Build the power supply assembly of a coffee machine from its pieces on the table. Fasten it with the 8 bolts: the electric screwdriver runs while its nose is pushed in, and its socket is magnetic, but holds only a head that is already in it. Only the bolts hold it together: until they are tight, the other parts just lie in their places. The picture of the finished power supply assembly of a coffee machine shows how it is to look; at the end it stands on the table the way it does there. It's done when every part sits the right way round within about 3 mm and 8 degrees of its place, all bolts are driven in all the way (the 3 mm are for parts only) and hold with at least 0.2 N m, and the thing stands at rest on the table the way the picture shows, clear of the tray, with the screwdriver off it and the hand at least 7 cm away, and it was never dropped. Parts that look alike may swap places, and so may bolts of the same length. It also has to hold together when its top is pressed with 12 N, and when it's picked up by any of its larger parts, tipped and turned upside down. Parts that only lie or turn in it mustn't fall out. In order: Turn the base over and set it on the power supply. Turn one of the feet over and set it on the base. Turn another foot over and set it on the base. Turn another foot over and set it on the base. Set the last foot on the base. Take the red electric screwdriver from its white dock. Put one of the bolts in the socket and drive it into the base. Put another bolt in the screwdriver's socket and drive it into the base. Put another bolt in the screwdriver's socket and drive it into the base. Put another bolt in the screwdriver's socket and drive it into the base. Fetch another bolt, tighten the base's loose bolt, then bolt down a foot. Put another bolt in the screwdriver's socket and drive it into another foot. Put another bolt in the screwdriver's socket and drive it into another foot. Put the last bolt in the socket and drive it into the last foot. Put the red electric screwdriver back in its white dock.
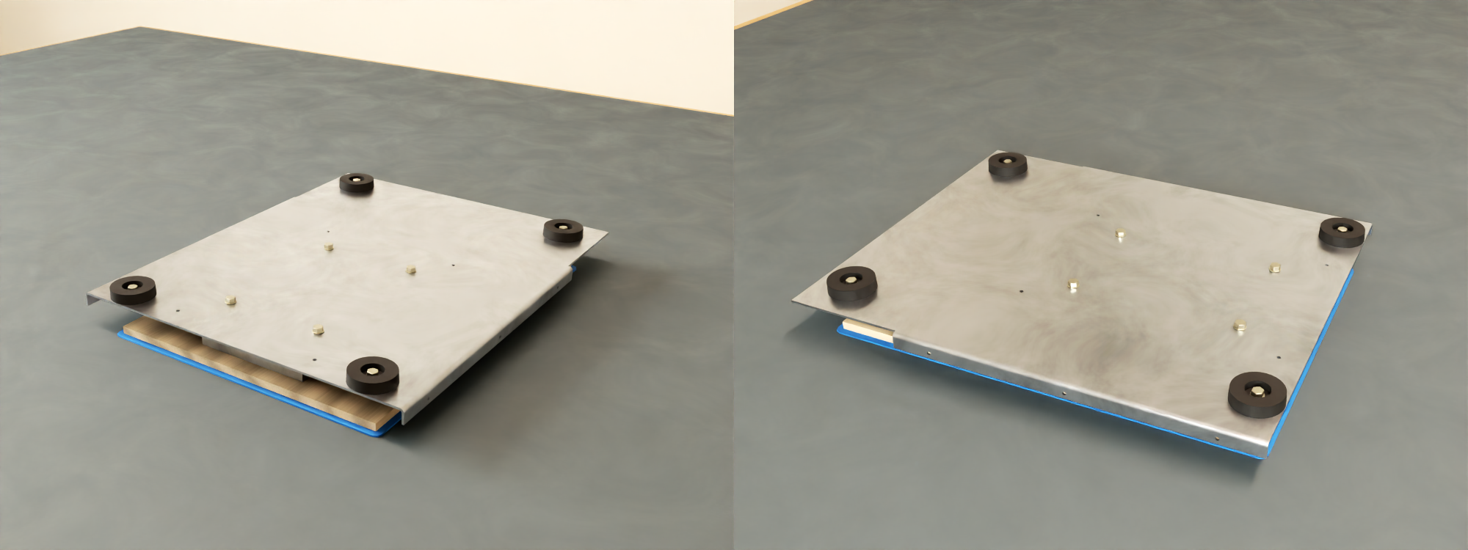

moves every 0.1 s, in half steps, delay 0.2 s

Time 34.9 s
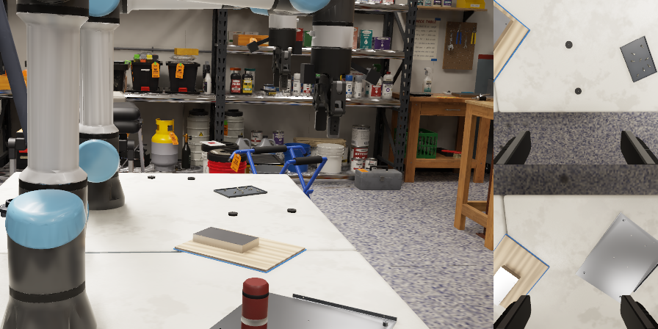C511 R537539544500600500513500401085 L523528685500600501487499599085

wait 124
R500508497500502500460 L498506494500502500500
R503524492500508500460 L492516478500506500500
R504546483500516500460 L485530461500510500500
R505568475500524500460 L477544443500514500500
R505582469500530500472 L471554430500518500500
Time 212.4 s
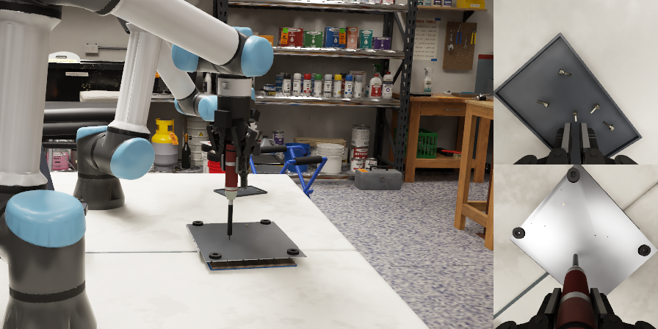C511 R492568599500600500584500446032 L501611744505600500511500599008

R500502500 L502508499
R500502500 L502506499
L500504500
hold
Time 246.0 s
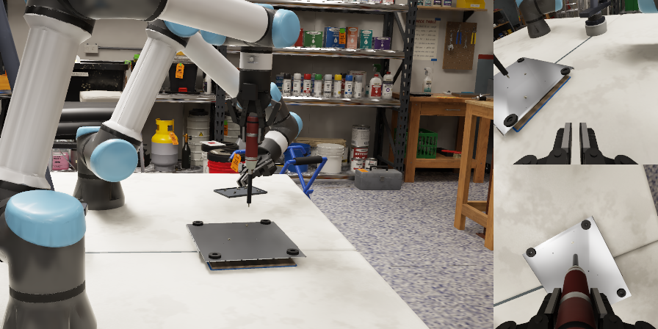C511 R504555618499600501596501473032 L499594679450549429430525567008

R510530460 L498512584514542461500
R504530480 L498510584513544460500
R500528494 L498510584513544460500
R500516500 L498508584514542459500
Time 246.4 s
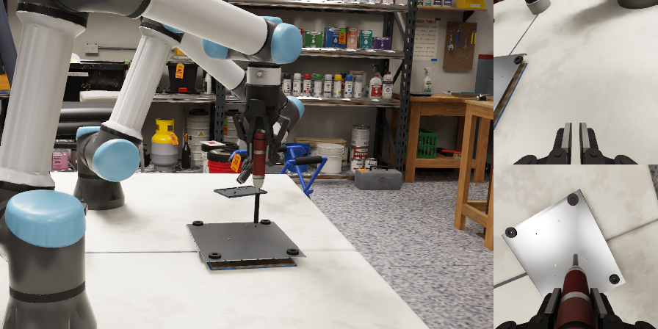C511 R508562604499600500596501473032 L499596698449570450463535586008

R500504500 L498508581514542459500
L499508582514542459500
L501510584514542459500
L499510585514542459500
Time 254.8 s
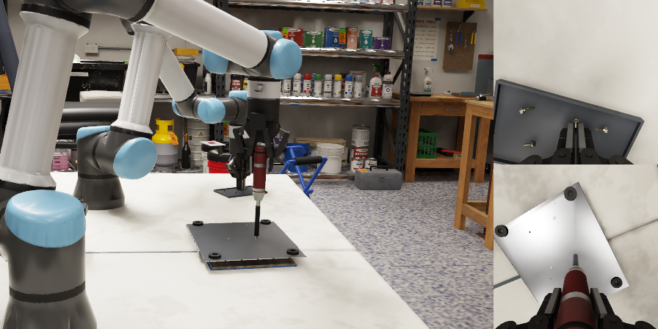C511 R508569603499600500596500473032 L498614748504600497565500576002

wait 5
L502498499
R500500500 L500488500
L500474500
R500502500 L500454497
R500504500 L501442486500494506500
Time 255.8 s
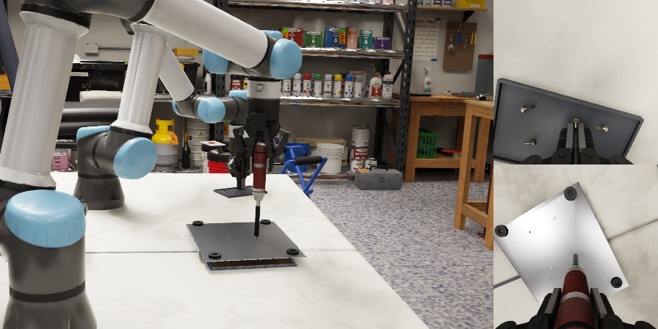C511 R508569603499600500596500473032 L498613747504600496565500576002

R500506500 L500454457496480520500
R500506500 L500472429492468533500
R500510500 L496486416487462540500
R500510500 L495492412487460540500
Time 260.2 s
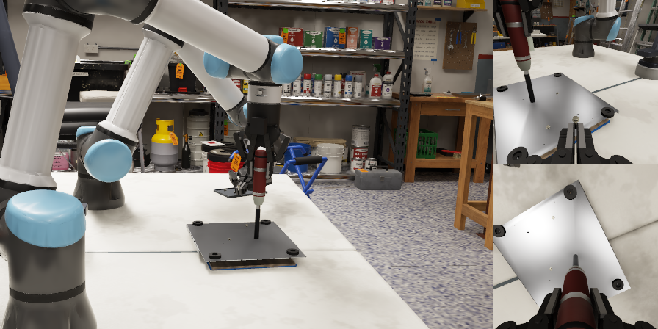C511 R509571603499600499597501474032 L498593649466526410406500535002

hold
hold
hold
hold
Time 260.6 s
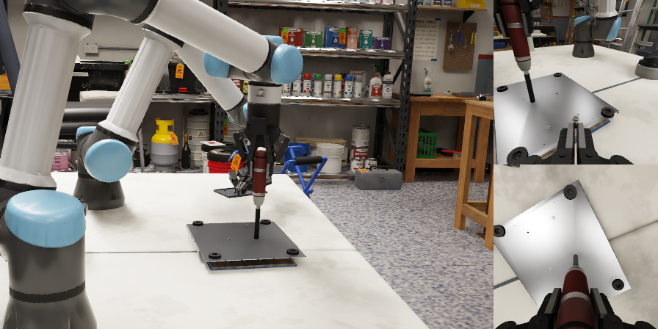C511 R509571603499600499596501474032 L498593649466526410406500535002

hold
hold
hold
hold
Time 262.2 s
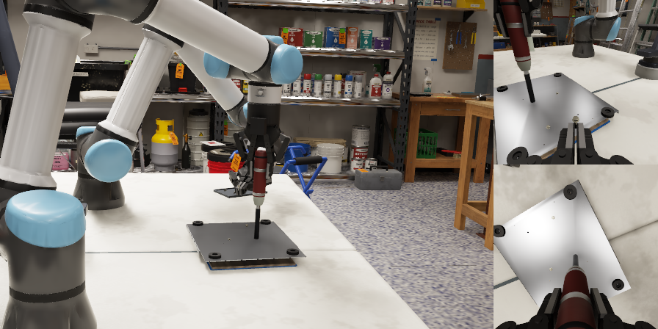C511 R509571603499600499596501473032 L498593649466526410406500535002

hold
hold
hold
hold
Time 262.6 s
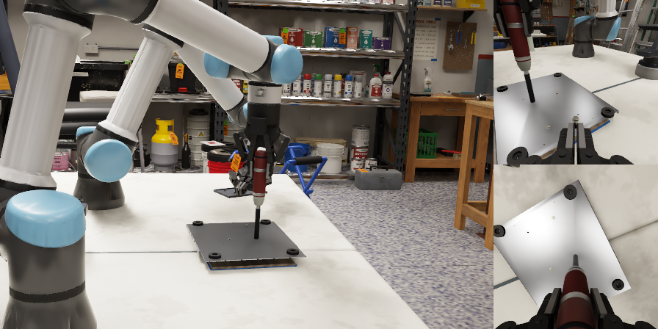C511 R509571603499600499596501473032 L498593649466526410406500535002

hold
hold
hold
hold
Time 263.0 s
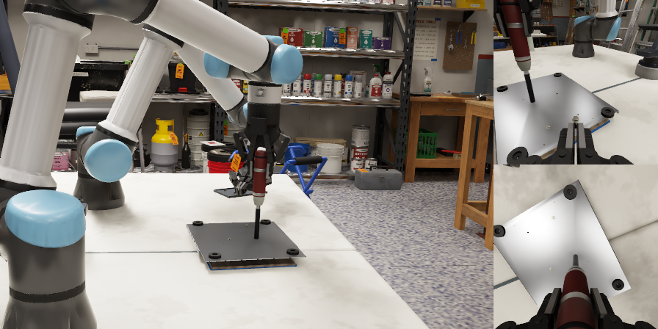C511 R509571603499600499596501473032 L498593649466526410406500535002

hold
hold
hold
hold
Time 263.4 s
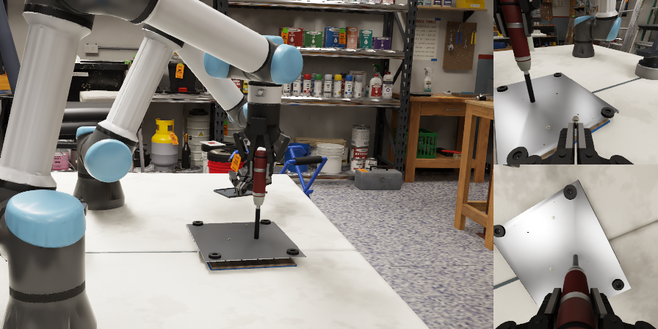C511 R509571603499600499596501473032 L498593649466526410406500535002

hold
hold
hold
hold
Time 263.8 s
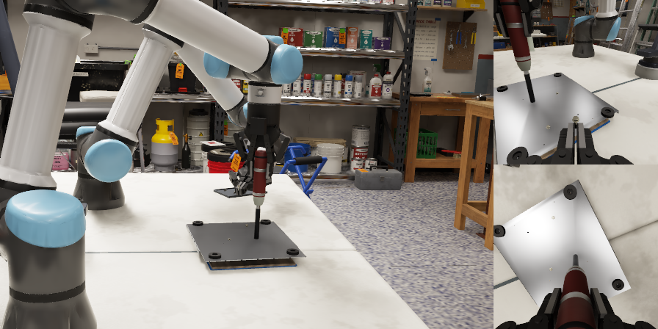C511 R509571603499600499596501473032 L498593649466526410406500535002

hold
hold
hold
hold
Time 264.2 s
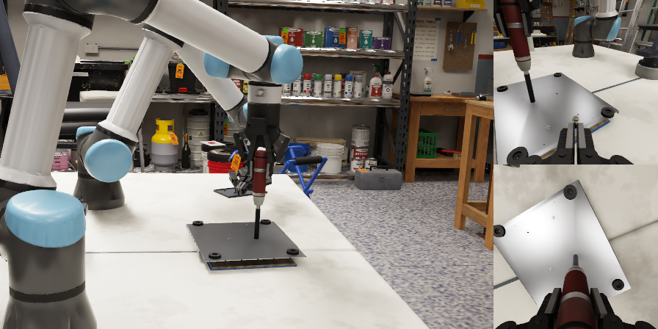C511 R509571603499600499596501473032 L498593649466526410406500535002

hold
hold
hold
hold
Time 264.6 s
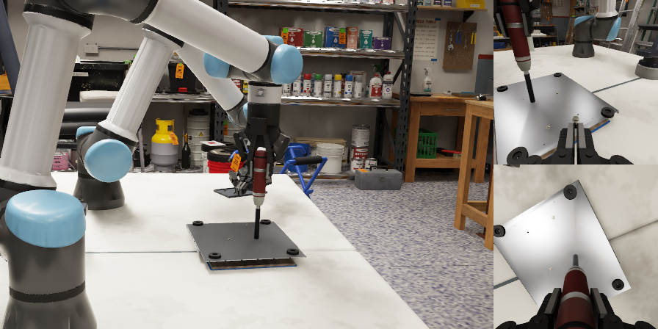C511 R509571603499600499596501473032 L498593649466526410406500535002

hold
hold
hold
hold
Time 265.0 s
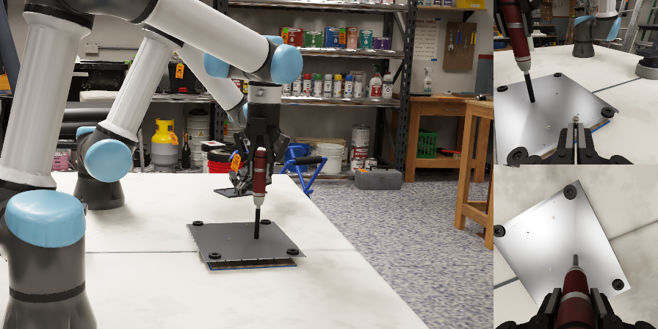C511 R509571603499600499596501473032 L498593649466526410406500535002

hold
hold
hold
hold
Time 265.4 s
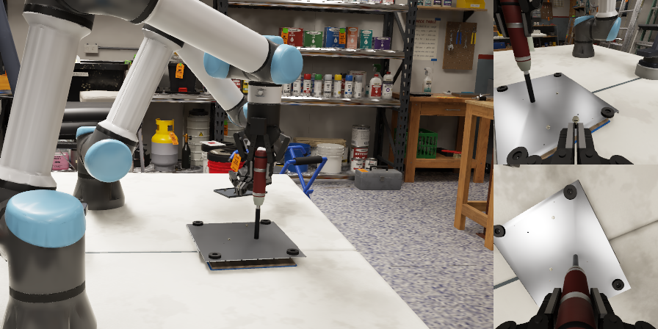C511 R509571603499600499596501473032 L498593649466526410406500535002

R499504498
R499494498
R499484498
R500476500
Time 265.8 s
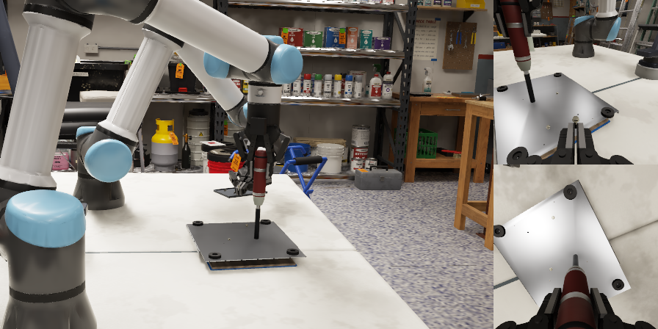C511 R509571603499600499596501473032 L498593649466526410406500535002

R499460508500502500500
R494448526500508500500
R487444546500516500500
R484450567500524500500
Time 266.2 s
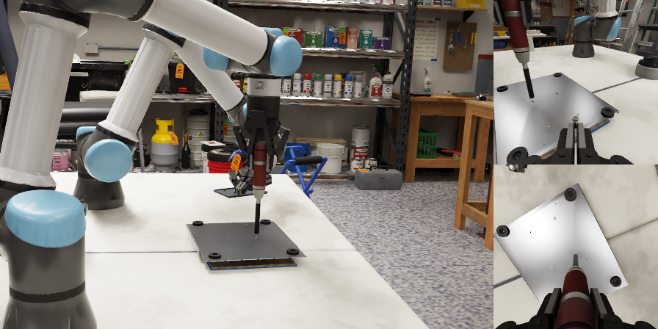C511 R509566604499600500596500473032 L498593649466526410406500535002

R481458579500528500500
R479460586500530500500
R478458588502530499500
R479460586503530500500
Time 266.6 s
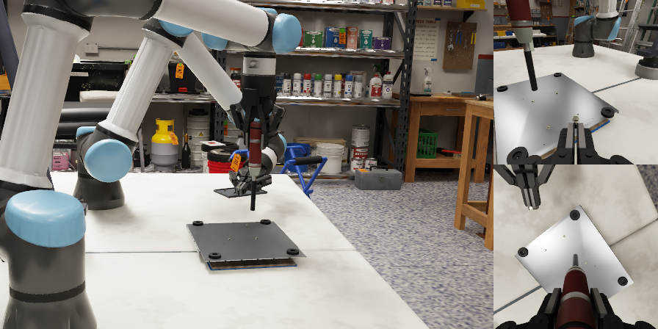C511 R505555617500600499591500458032 L498593649466526410406500535002

R480460584501528502500
R483466572500526500500
R487476559502520499500
R493500535503512500500
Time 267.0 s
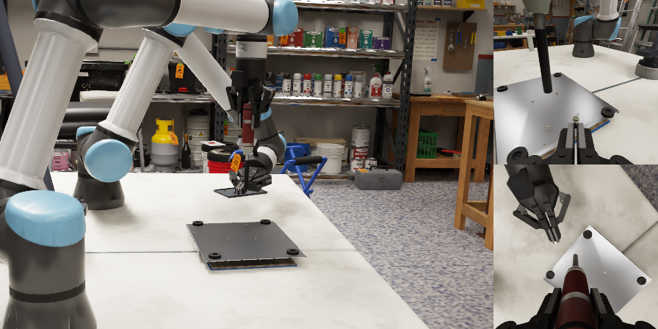C511 R501546636500600500579500438032 L498593649466526410406500535002

R496516514
hold
R500500500500500500500
hold
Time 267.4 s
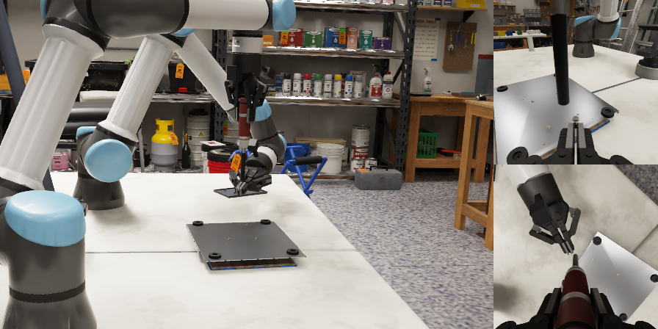C511 R499546644500600500572500430032 L498593649466526410406500535002

R500500500
hold
hold
hold
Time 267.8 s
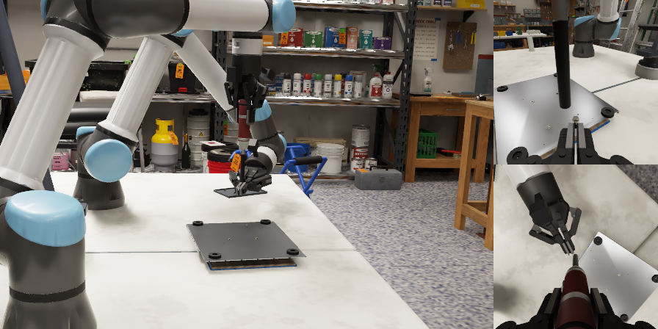C511 R499546644500600500572500430032 L498593649466526410406500535002

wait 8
R497500503
R492502507
R491504508
R492506507
R495506504
R497506503
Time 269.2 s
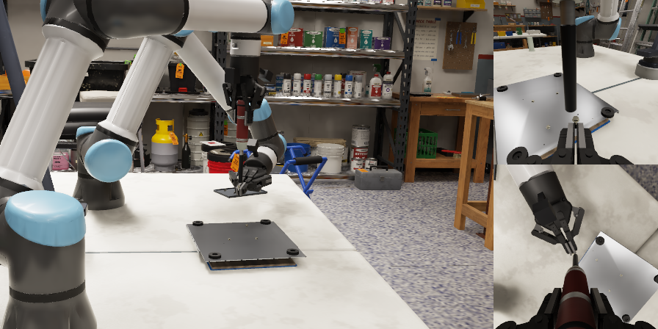C511 R497547645500600500572500431032 L498593649466526410406500535002

R498506501
hold
R500502500
R498500501
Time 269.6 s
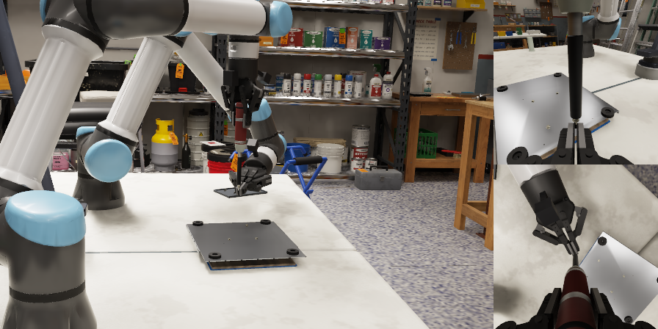C511 R497548646500600500572500431032 L498593649466526410406500535002

R498500501
R499500498
R502500496
hold
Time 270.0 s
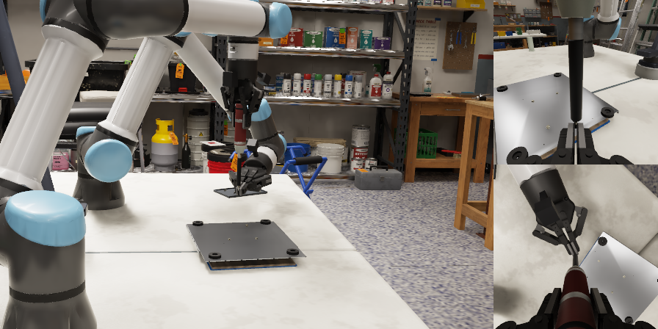C511 R496549646500600500572500430032 L498593649466526410406500535002

R503498500
R504498502
R503498503
R501498504
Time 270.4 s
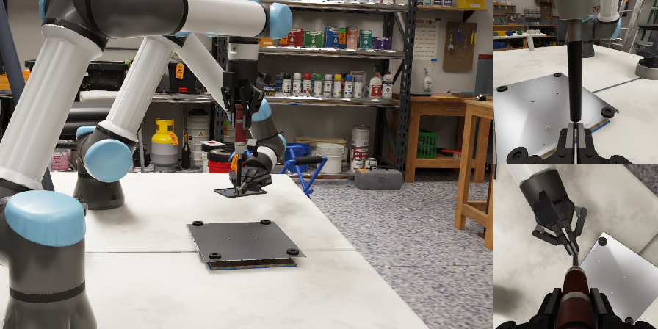C511 R497549646500600501572500431032 L498593649466526410406500535002

R497500503
R496500501
R499500498
hold
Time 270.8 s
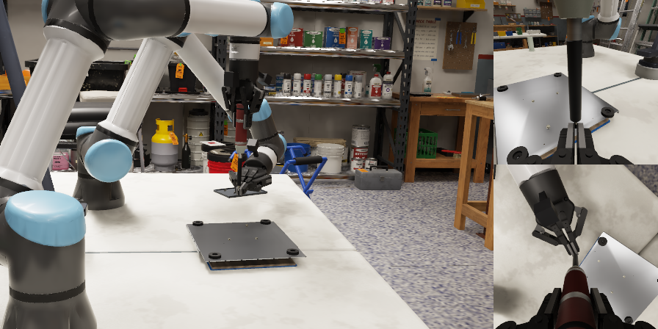C511 R497549647500600500572500430032 L498593650466526410406500535002

hold
R500498500
hold
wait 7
L499500498500500500514
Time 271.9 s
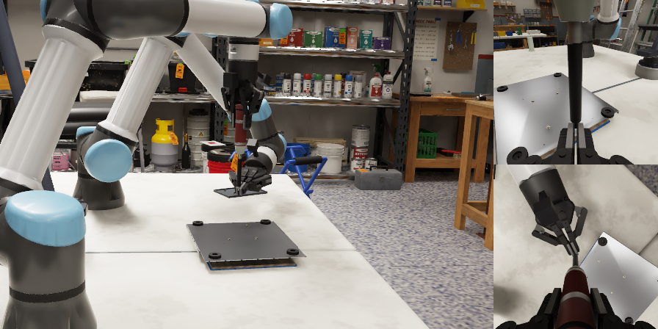C511 R497549646500600500572500430032 L498593649466526410406500535002

L499500498500500500506
L500500500
hold
hold
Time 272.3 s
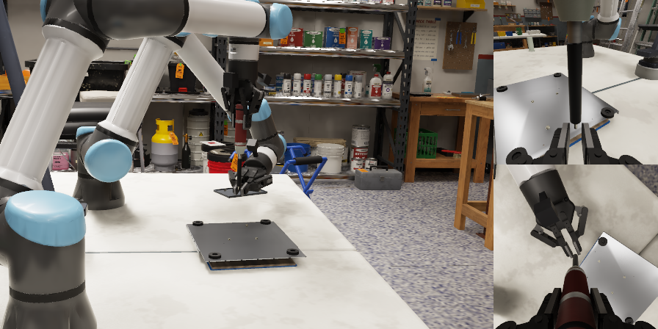C511 R497549646500600500572500431032 L497593649466526410406500535011

hold
R502492499 L502498509
R502476499 L508492525
R494476487 L512490542499506496497
R483500462 L510492557495520485500
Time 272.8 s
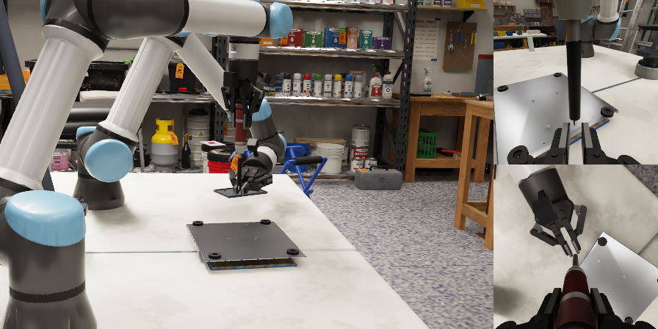C511 R497548646500600500572500431032 L498593651466526410406500535012

R475526443 L504498560490532477500
R471544433 L497502555488540471500
R470548431 L493506551488546468500
R472546437 L491508548490546467500
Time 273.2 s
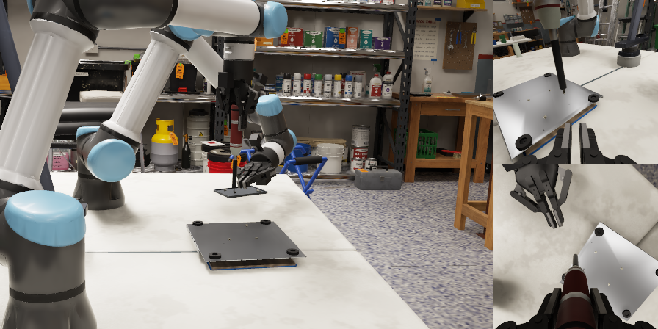C511 R493550637500600501572500430032 L500591663455527415414514550008

R477540446 L491508548488548465500
R486534465 L491506548488548465500
R492532481 L492508549488548465500
R496528493 L492508549488548465500
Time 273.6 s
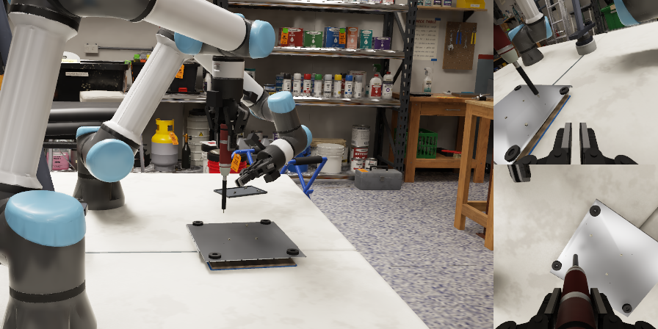C511 R487560625500600501572500431032 L498593674437535431442538572008

R499522496 L492508549488548465500
L494508548488546465500
L495508549488548465500
L495508549488548465500
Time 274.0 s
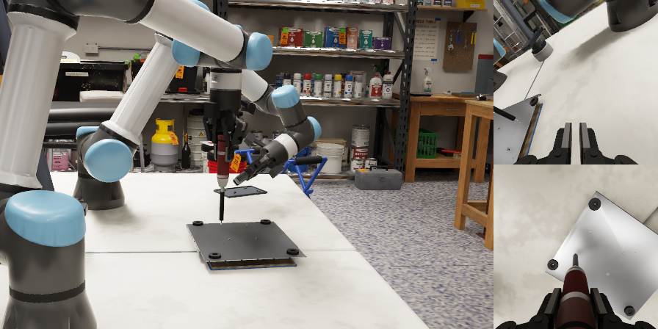C511 R487566623500600500572500430032 L496594684427547450481556581008

L495508549490548464500
L494508548490546464500
L495508549490546464500
L493508551490548464500
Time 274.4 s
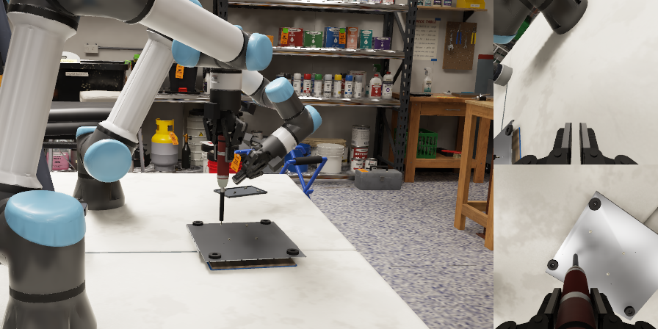C511 R487566623500600500572500431032 L495596695428562470523563575008

L495508549490548464500
L496508548490546464500
L496508548490546464500
L495506549489548462500
